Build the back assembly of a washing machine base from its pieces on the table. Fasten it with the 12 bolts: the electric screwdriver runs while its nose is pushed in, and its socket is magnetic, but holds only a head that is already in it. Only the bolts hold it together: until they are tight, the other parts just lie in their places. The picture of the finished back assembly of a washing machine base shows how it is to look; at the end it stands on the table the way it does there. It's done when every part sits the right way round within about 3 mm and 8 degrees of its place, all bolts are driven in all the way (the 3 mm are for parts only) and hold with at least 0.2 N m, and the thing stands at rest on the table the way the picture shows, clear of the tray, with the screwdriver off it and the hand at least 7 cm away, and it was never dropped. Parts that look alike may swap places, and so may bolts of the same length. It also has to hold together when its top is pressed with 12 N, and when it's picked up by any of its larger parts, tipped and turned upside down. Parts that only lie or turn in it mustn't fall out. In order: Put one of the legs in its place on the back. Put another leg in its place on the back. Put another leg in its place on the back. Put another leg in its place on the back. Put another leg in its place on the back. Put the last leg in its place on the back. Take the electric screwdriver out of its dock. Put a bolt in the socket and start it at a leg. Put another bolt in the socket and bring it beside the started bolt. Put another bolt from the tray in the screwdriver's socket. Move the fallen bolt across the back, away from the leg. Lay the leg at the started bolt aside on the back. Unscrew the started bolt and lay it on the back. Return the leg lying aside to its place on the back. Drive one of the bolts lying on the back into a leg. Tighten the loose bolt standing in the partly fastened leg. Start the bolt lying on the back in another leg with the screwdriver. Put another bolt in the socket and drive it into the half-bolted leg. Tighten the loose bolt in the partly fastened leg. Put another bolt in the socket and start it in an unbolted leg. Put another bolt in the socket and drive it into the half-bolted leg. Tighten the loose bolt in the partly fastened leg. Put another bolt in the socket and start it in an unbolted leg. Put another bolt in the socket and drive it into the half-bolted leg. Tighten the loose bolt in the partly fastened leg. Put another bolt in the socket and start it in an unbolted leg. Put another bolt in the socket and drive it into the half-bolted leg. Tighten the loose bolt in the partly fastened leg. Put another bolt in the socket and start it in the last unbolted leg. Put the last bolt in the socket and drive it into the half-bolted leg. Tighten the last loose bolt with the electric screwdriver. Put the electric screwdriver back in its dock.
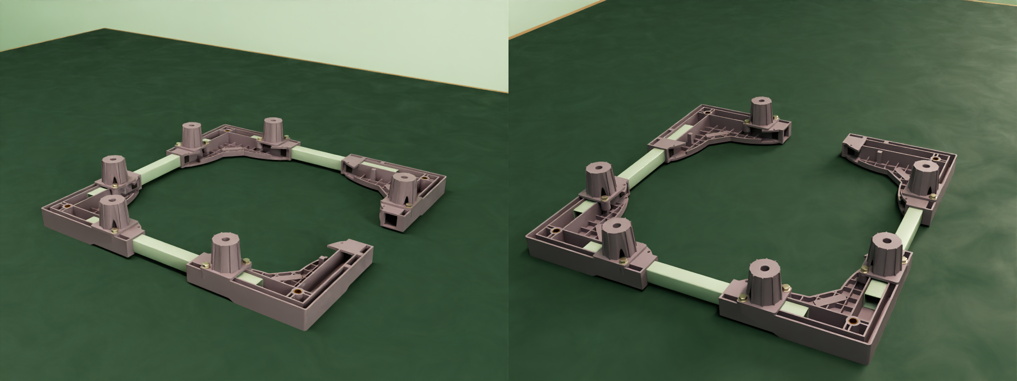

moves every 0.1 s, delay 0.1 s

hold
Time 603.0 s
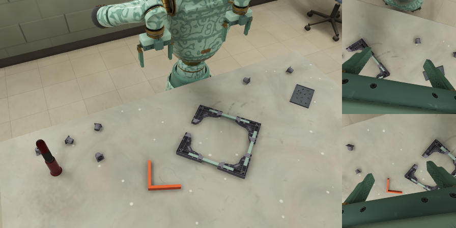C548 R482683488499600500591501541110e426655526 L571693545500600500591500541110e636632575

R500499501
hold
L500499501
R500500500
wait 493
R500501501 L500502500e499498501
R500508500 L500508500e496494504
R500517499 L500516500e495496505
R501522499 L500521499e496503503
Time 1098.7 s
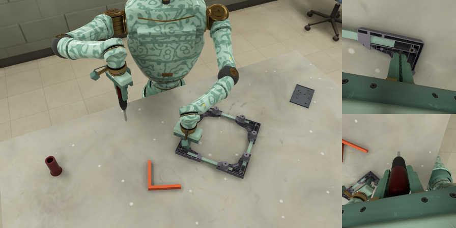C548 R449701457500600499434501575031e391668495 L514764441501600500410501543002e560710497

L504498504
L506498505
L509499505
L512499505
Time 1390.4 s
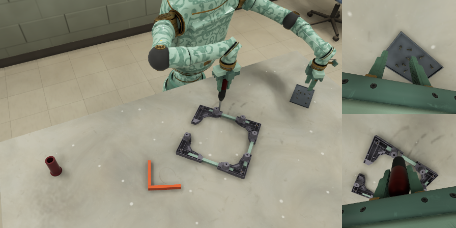C548 R556726493500600499593501536031e486665472 L676760533500600501493501400045e656705603

R499499501
hold
hold
R500499500
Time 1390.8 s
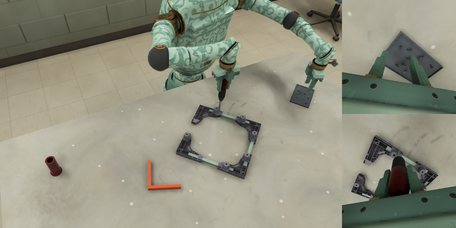C548 R556726494500600499593500536031e486665472 L676760533500600501493501400045e656705603

hold
hold
hold
hold
Re501488502
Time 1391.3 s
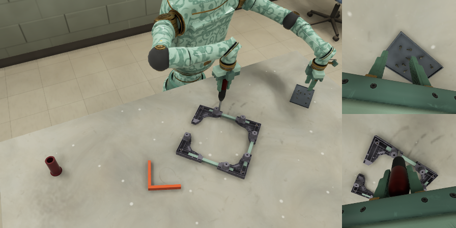C548 R556726493500600499593500536031e486666472 L676760533500600501493501400045e656705603

Le500500500
hold
hold
hold
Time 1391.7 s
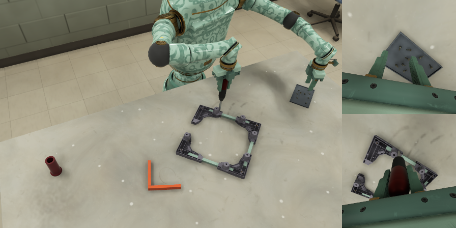C548 R556726494500600499593500536031e487661473 L676760533500600501493501400045e656705603

hold
hold
hold
hold
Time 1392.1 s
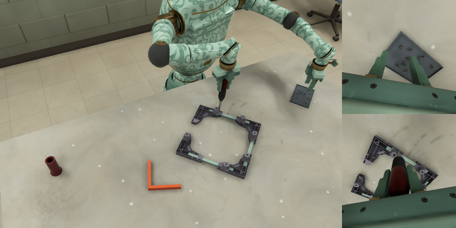C548 R556726493500600499593500536031e486662473 L676760533500600501493501400045e656705603

hold
hold
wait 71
R499500501 L500500500500500500462
R499501501 L499502500
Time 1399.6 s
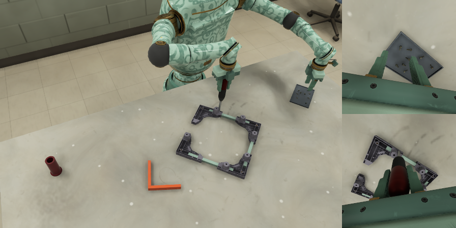C548 R556726493500600499593500536031e486662473 L676760533500600501493501400045e656705603

R499502501 L499505501
R500503500 L499507501500501500500
L499508500
L499509500
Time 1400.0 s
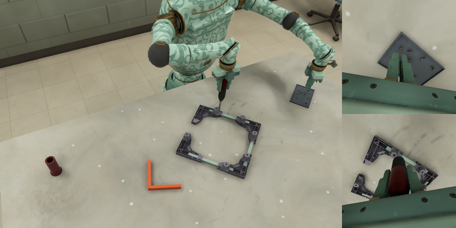C548 R556726493500600499593500536031e487662473 L676762533500600501493501400005e656706603

R499502501 L500509500
L500507500
L500506499
L500505500
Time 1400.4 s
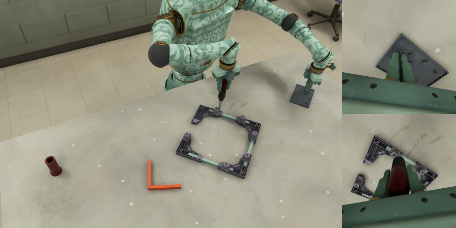C548 R556726494500600499593500536031e487662473 L676766533499600501492501400005e655708602

L500504501
L500502501
L500501500
hold
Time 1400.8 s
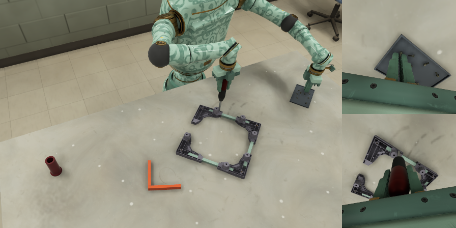C548 R556726494500600499593500536031e487662473 L676768533499600501492501400005e655709602

hold
L500501500500500500495
hold
hold
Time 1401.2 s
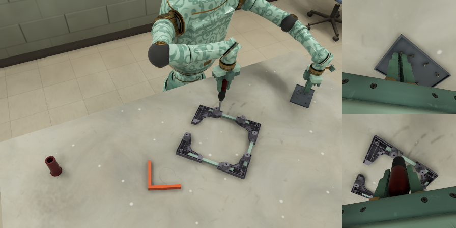C548 R556726494500600499593500536031e487662473 L676768533500600501492501400002e655709602

hold
hold
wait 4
R500500500
R500499500
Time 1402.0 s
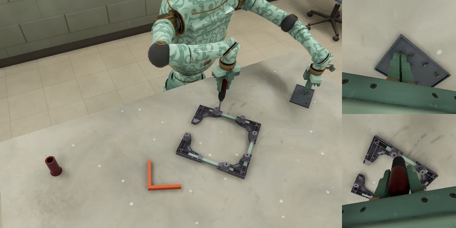C548 R556726494500600499593500536031e487662473 L676768533500600501492501400001e655709602

L500498501
L500494501
L500486500
L499481500
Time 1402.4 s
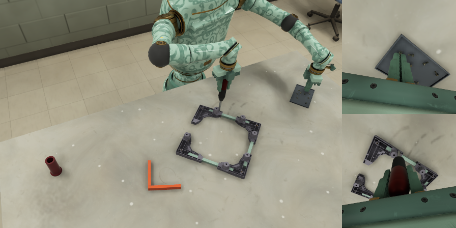C548 R556726493500600499593501536031e487662473 L676766533500600501492501400001e655708603

L499479500
L500480500
L500484500
L500489500
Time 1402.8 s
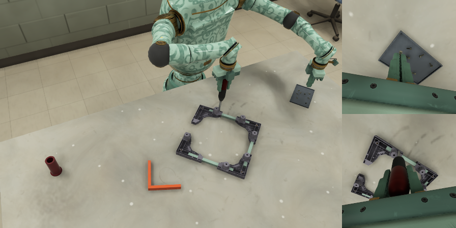C548 R556726493500600499593501536031e487662473 L676758533500600501492501400001e657705603

L499494501
hold
L500499500
hold
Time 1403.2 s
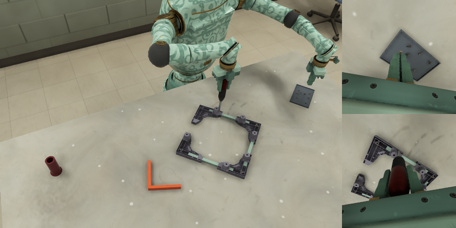C548 R556726493500600499593501536031e487662473 L676756533500600501492501400001e657703603

hold
hold
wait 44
R499499501
hold
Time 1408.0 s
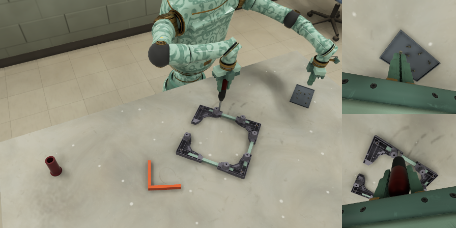C548 R556726493500600499593501536031e487662473 L676756533499600501492501400001e657703603

hold
hold
hold
hold
hold
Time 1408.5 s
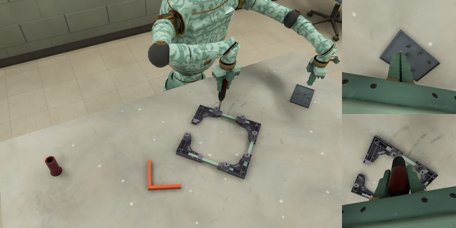C548 R556726493500600499593500536031e486662473 L676756533499600501492501400001e657703603

hold
hold
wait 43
R500500500
R500502500e501505499
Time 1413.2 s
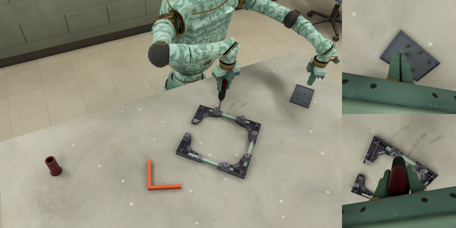C548 R556726493500600499593500536031e486662473 L676756533499600501492501400001e657703603

R500503500
R499503500
R499503500
hold
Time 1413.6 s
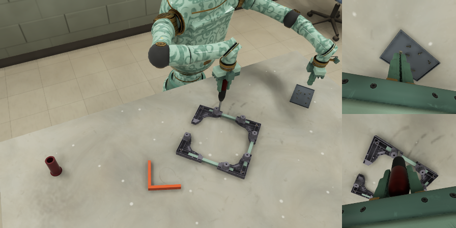C548 R556726493500600499593500536031e487663473 L676755533499600501492501400001e657703603

hold
hold
hold
hold
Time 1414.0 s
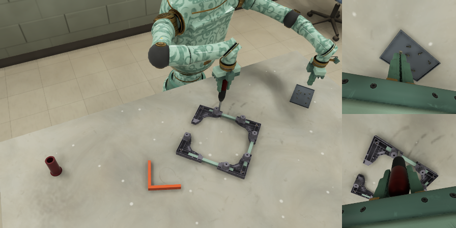C548 R556727493500600499593500536031e487663473 L676756533499600501492501400001e657703603

hold
hold
hold
R500500501
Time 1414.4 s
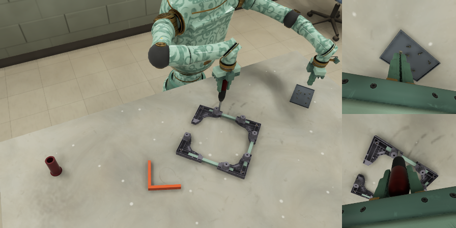C548 R556727493500600499593500536031e487663473 L676756533499600501492501400001e657703603

R499499501
hold
hold
hold
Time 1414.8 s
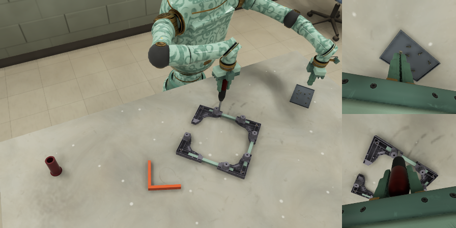C548 R556726493500600499593500536031e486663473 L676756533499600501492501400001e657703603

hold
hold
hold
hold
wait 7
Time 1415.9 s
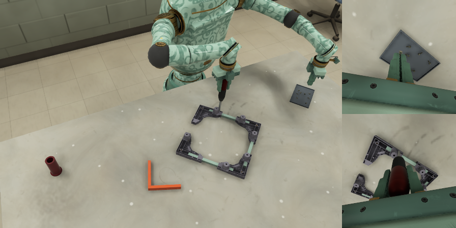C548 R556726493500600499593500536031e486663473 L676756533499600501492501400001e657703603

hold
hold
hold
hold
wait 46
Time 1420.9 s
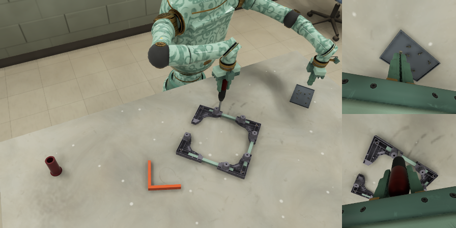C548 R556726493500600499593500536031e486663473 L676756533499600501492501400001e657703603

hold
hold
hold
R500500500 L498497500499497500500
L495492499498492501500
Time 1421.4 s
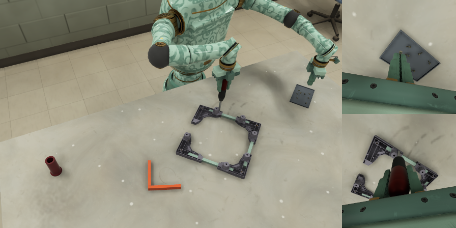C548 R556726493500600499593500536031e486663473 L676755533499600501493501400001e657703603

R502500501499500503500 L490482498497483503500
R506500503498500506500 L484473498497473506500
R511501505496500509500 L480465497496465508500
R514501507495500512500 L477461496496460509500
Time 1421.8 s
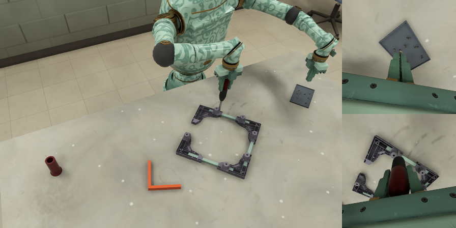C548 R558726494494600497593507536031e491661473 L671747532495600495525497403001e658699606

R515502507495500513500 L476458496497458511500
R515503507495500512500 L475457497498458513500
R514504506495500512500 L476456497499457514500
R513504507495500512500 L476457496500457515500
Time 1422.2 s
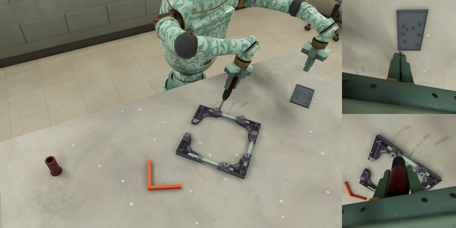C548 R565727497475596489590528535031e510655477 L661728530485598484578501437001e661690610

R511504506496499510500 L476457496501458517500
R509503504497499508500 L475457496502459518500
R506501503498500505500 L474462496503459518500
R503499502 L475468496504460519500
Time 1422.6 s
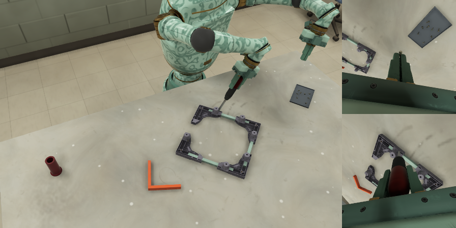C548 R570729499460590484584543533031e526654484 L651710528476593473597524495001e662680613

R502497501499500501500 L477481496504461521500
R502495501 L477497496505461522500
R501493501500500500500 L477512496507462522500
R500491501500500499500 L477524495508463523500
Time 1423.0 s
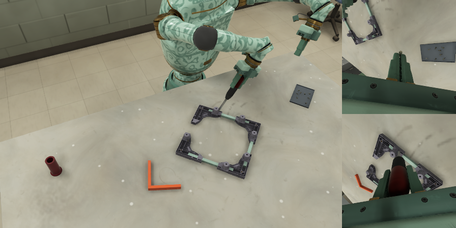C548 R571728499459590483584544533031e529653486 L641706526467587463571549551001e663675617

R498487500501500497500 L476529494508464524500
R496482499502500495500 L476530495508464526500
R496481498502500496500 L475530496509465527500
R499485500501500498500 L475530497511467527500
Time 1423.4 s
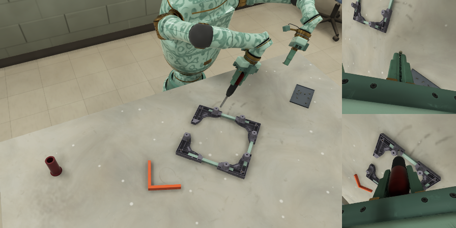C548 R570722499464592485586539534031e524650485 L631718524459578453512556582001e663681621

R504485500502500497500 L476531497512468528500
R507481499504501495500e490498497 L477531497512469529500e500512504
R511478498506502491500 L477530496512471528500
R516476497509502487500 L478528495512474527500
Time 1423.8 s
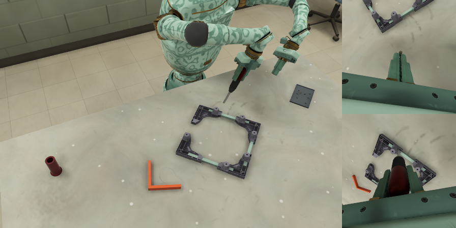C548 R572715498470595490588531535031e520647484 L620732523452568445452532582001e663687623

R519476497511502485500 L478525492510478523500
R519479497511502484500 L479521489507485516500
R520481496512502483500 L482517486504492509500
R520483496512502483500 L485512485502496504500
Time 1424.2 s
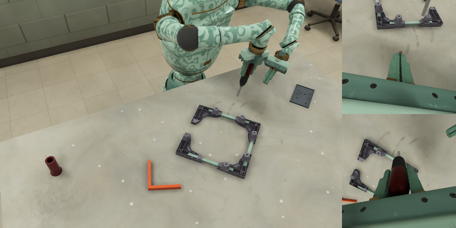C548 R580706497493600507594504535031e513649480 L611742519448561440426502567001e662692619

R520485497512502484500 L488508487
R520488499511502484500 L492505491
R519494500510502485500 L495503496
R516501501508501489500
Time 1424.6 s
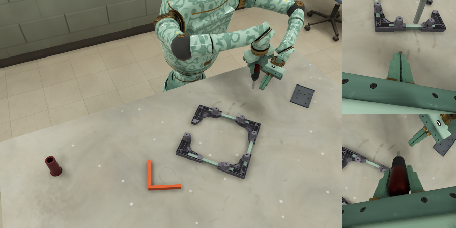C548 R589700496518595524592475530031e508656476 L606746514448561440424500565001e661694612

R512506503505501493500
R508510505503500496500
R505510505
R503507504501500499500
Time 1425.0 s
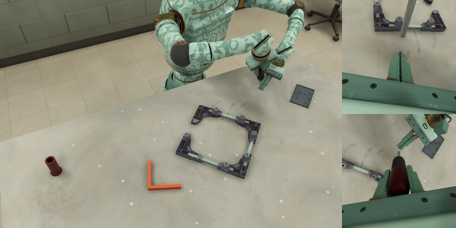C548 R594704497527591531589465527031e507662474 L606746514448561440424500565001e661695612

R501504502
hold
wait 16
R500499502
R499500504
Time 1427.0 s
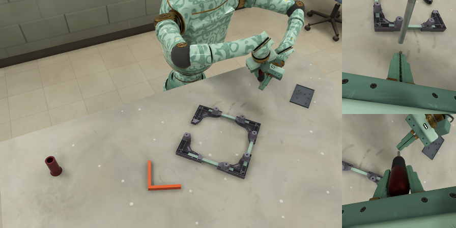C548 R595706497527591531589464527031e508664474 L606746514448561440424500565001e661695612

R499502505
R499502505
R500502505
R500503504 L500498500
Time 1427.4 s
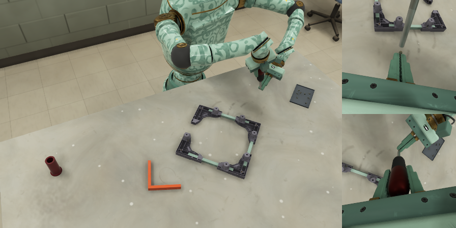C548 R595707499527591531589464527031e508664474 L606746514448561440424500565001e661695612

R500502503
R500501502
R501500501
R501500501
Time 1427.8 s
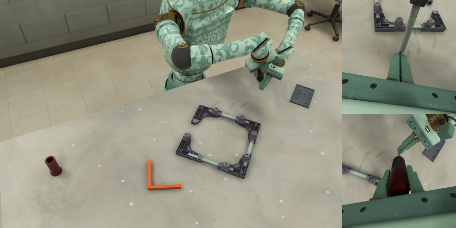C548 R595708500527591531589464527031e508665474 L606746513448561440424500565001e661694612

R500500501
R498500501
R499500500
hold
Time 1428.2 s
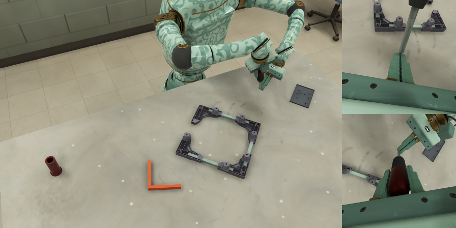C548 R595709500527591531589464527031e508665474 L606746513448561440424500565001e661694611

R501499501499497499500
R502498502497493497500
R501498502495486494500
R499500502494479492500 L499499501
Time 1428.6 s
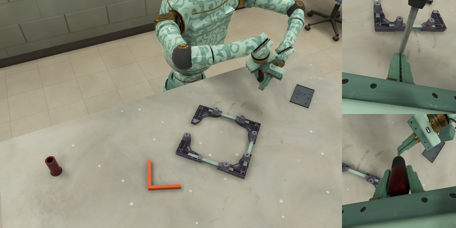C548 R596709500527591531587463532031e509666474 L606746513449561440424500565001e661694611

R499500500493475491500
R499500500492474491500
R500499500492474491500
R500499500492473490500
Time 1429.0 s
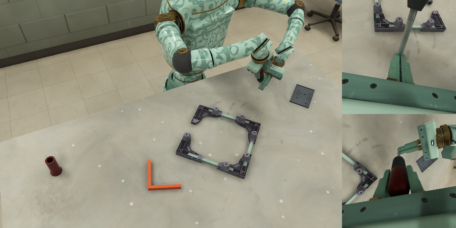C548 R596709500528591531564458564031e509670473 L606746513448561440424500565001e661694612

R500499501492473490500
R500498501492473490500
R500498502492474490500
R499499502492474490500
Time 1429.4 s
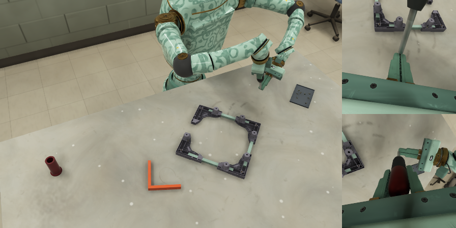C548 R596709500528591531526461588031e510675473 L606746513449561440424500565001e661694612

R499499501492473490500
R499499501492473490500
R500499501492474491500
R500499501492474491500
